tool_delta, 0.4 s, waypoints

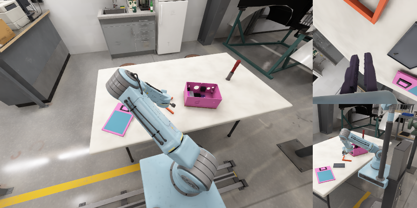R 37 687 592, -3 76 65, -20 64 -75, 11. Base. Camera 1568, 0 78 63, 100 0 0

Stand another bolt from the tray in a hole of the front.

R486540496504501436500
